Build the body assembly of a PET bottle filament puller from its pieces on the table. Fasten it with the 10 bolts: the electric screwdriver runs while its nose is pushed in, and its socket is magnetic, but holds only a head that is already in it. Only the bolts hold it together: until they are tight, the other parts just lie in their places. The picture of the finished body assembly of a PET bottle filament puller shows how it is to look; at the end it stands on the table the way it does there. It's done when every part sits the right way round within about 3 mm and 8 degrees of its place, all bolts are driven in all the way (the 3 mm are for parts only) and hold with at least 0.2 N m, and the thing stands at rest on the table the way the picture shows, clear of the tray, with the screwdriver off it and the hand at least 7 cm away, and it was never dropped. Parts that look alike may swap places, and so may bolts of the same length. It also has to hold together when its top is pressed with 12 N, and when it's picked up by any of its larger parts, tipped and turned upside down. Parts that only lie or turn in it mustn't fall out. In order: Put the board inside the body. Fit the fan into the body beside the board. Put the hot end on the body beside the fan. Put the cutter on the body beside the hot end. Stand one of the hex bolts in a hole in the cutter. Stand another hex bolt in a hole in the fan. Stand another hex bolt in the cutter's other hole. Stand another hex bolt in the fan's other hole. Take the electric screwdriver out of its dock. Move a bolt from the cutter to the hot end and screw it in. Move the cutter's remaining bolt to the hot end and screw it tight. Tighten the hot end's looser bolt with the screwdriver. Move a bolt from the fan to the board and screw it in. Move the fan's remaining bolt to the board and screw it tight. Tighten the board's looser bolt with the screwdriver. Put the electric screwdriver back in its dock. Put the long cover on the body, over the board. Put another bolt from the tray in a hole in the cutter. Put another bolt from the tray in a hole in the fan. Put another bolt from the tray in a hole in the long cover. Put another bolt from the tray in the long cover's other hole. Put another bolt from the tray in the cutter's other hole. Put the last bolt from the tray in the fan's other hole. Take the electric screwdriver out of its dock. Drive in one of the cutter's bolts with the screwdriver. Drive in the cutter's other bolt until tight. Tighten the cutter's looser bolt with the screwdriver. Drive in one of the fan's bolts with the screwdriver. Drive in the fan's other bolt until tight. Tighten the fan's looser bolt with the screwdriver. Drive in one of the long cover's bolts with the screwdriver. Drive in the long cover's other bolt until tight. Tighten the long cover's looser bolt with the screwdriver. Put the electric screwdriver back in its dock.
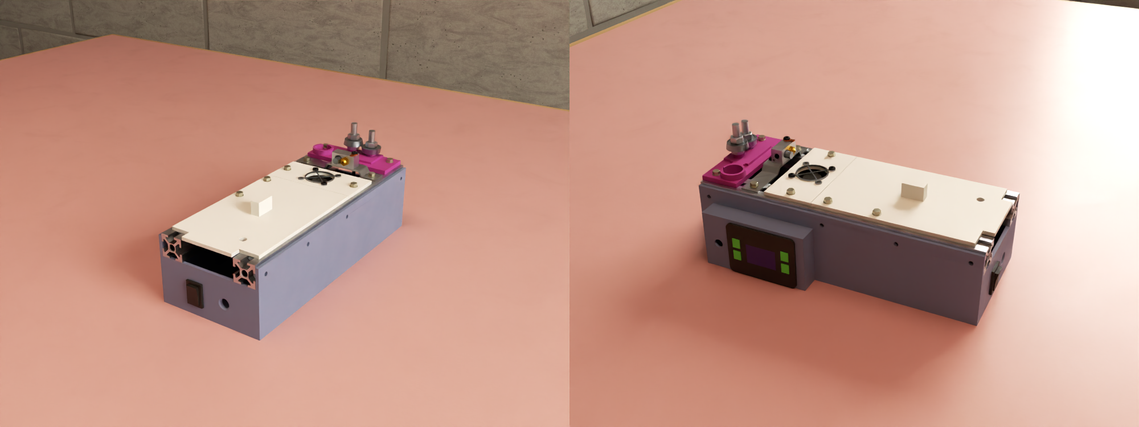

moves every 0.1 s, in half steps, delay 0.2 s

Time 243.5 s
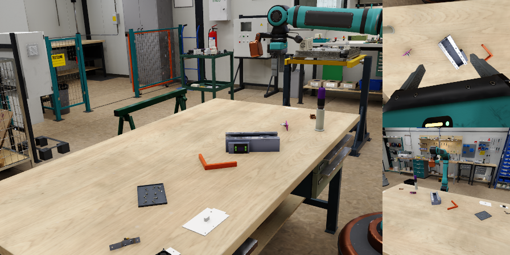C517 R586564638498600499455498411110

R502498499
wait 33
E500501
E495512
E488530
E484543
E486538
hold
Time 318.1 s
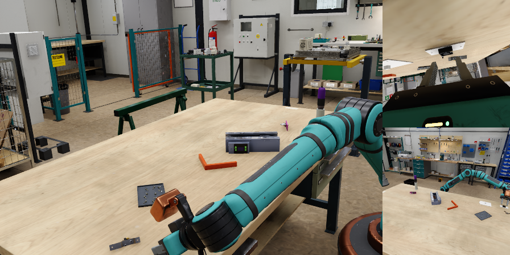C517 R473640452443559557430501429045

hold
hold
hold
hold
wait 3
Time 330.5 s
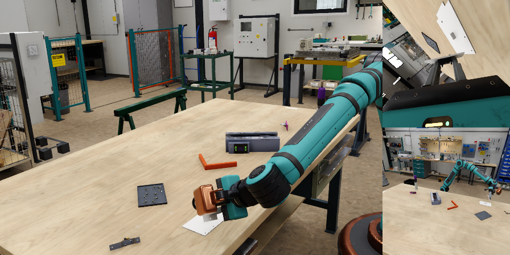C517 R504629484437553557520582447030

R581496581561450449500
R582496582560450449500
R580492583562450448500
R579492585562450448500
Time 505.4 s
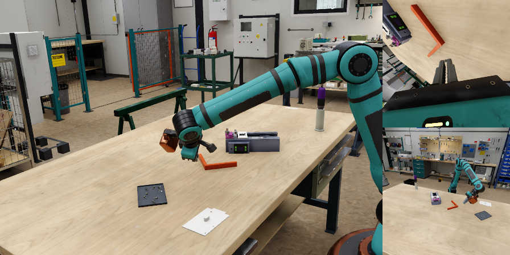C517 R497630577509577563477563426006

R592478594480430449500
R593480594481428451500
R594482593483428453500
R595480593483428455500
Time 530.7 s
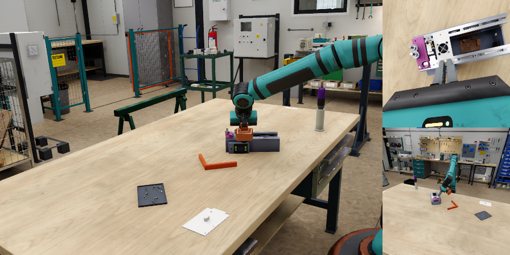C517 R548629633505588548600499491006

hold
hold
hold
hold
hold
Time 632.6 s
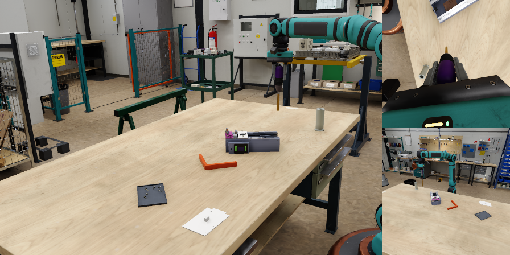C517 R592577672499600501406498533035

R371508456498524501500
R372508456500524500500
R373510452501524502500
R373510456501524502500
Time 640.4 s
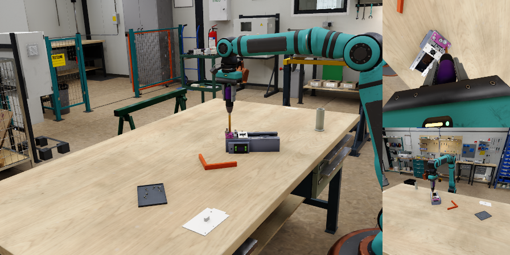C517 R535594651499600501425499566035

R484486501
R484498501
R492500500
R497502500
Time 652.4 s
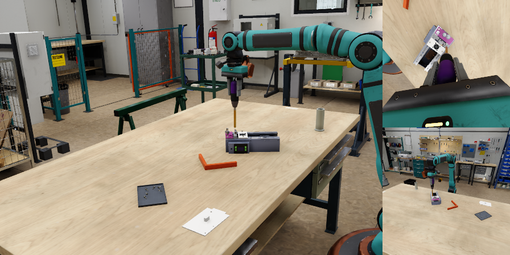C517 R541588651499600499425500566035

R502510496
R503506497
R501504499
hold
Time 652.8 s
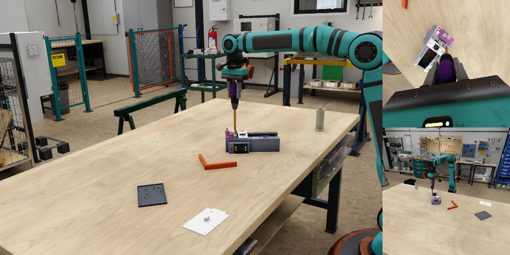C517 R541591651499600499425500566035

R501500499
hold
hold
hold
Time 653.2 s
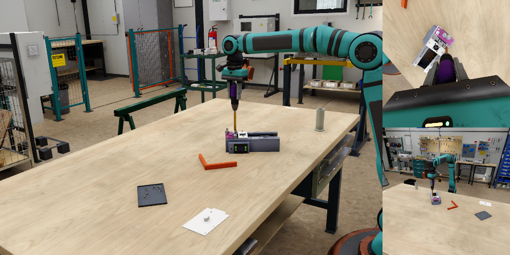C517 R541592651499600499425500566035

hold
hold
hold
hold
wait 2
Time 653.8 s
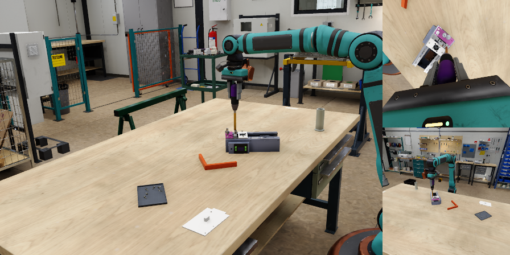C517 R541592651499600499425500566035

hold
hold
hold
R500498497
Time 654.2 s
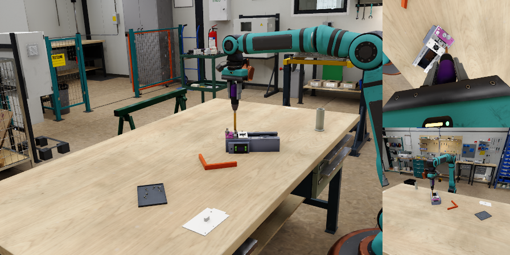C517 R541592651499600499425500566035

R499494499
R500494500
hold
R503498497
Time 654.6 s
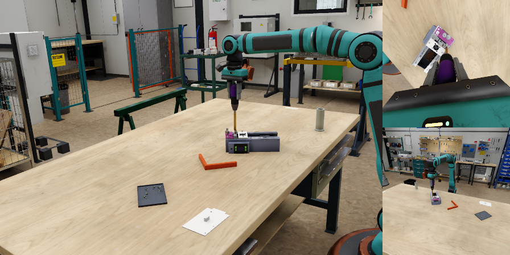C517 R541592651499600499425500566035

R503500497
hold
hold
R500502497
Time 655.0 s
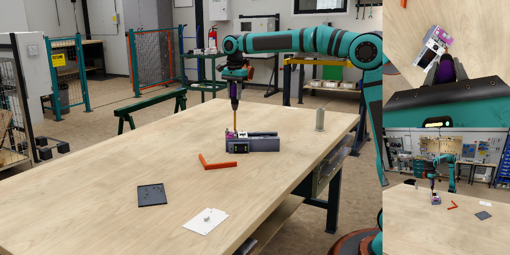C517 R541592652498600499425499566035

hold
hold
hold
R501500499
hold
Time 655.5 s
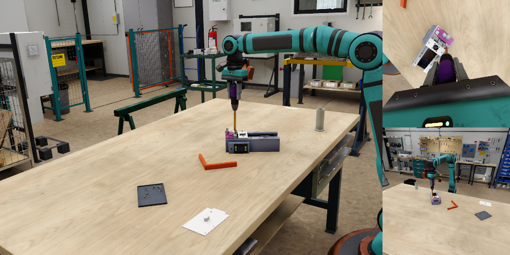C517 R541592652499600499425499566035

hold
hold
hold
hold
R500498497
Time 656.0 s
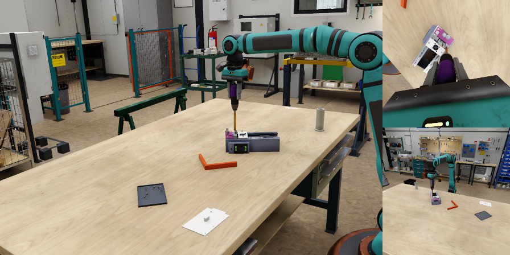C517 R541592652499600499425499566035

R500494497
hold
hold
R502498496
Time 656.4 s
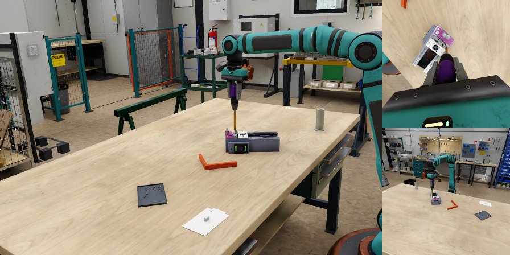C517 R541592652499600499425500566035

R502500496
hold
hold
hold
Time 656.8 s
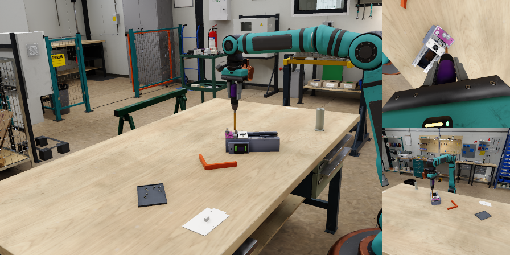C517 R541592651499600500425499566035

hold
hold
hold
hold
hold
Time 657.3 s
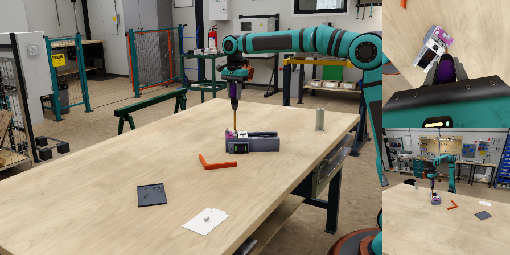C517 R541592651499600500425499566035

hold
hold
hold
hold
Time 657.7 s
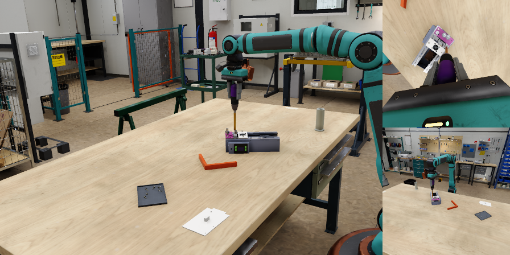C517 R541592651499600500425499566035

hold
R502498496
R502494496
hold
R500498497
hold
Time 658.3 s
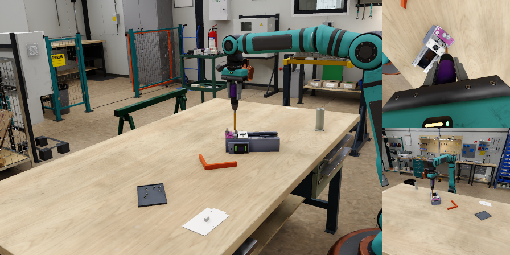C517 R541592651499600499425499566035

R501500499
R501502499
hold
hold
hold
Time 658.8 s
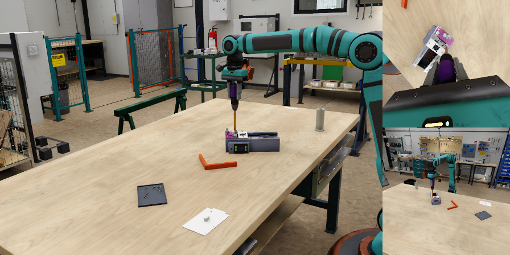C517 R541592651499600499425500566035

hold
hold
hold
hold
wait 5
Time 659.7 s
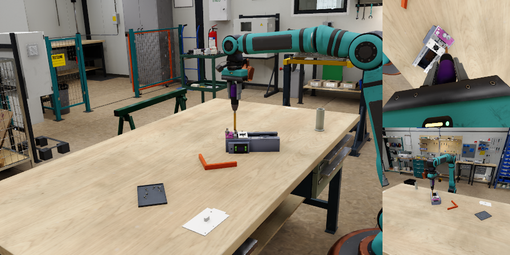C517 R541592651499600499425500566035

R501496499
R501492499
R501494499
R503498497
R502500496
R502500496
hold
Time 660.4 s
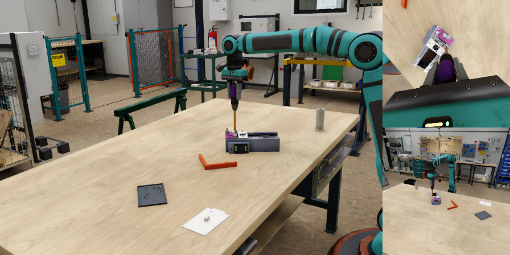C517 R541592651499600499425500566035

hold
hold
hold
hold
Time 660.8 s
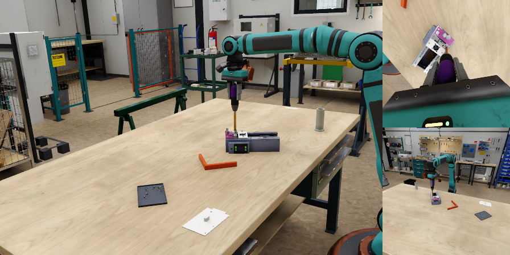C517 R541593651499600499425500566035

hold
hold
hold
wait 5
R501496499
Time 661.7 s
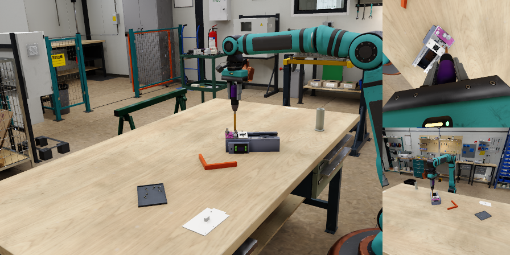C517 R541593651499600499425500566035

R501498499
R501500499
R501500499
R501500499
hold
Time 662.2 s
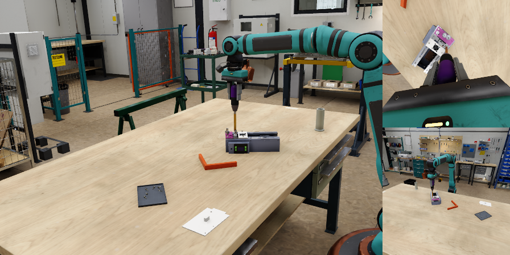C517 R541593651499600499425500566035

R500498497
hold
hold
hold
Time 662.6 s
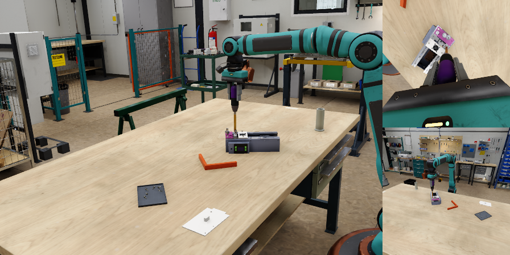C517 R541593651499600499425500566035

R501498499
hold
hold
hold
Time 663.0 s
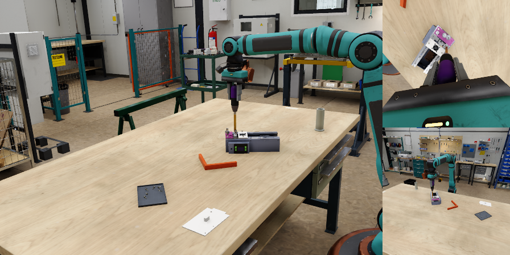C517 R541593651499600499425500566035

hold
hold
hold
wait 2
R501502499
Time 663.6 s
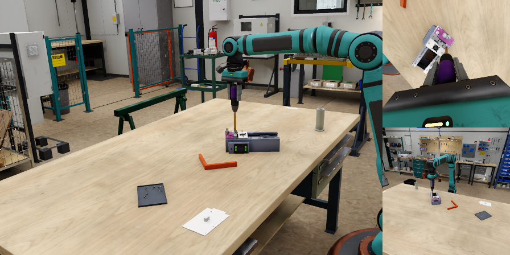C517 R541593651499600499425500566035

R501504499
R501506499
R502506496
hold
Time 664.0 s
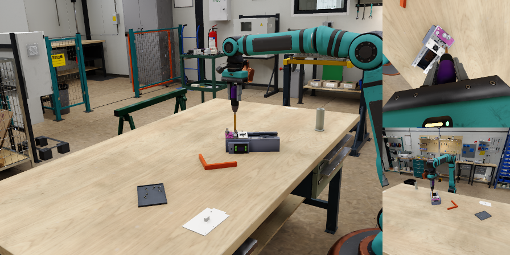C517 R541594652498600499425500566035

hold
hold
hold
hold
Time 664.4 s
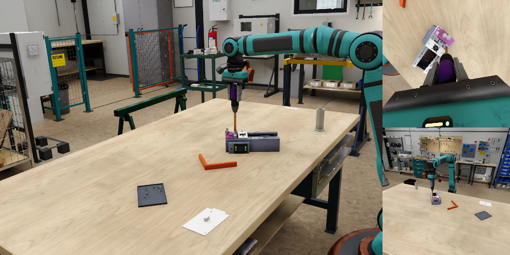C517 R541594651498600499425499566035

hold
R501504499
hold
hold
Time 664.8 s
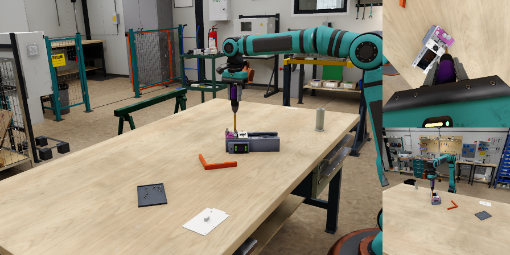C517 R541594651498600499425499566035

hold
hold
hold
hold
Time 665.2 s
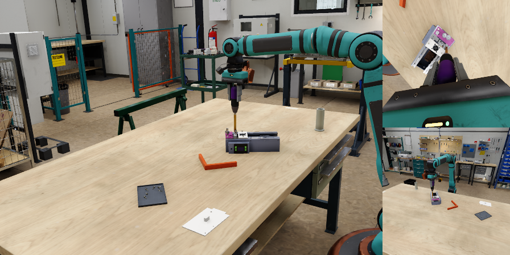C517 R541594651498600499425499566035

R501504499
hold
hold
hold
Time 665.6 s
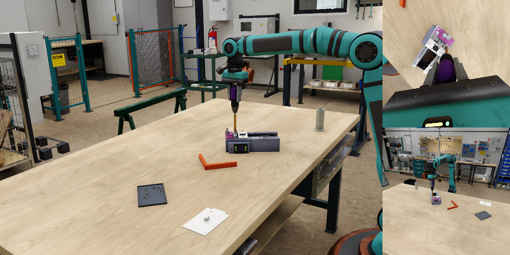C517 R541595651498600499425499566035

hold
hold
hold
hold
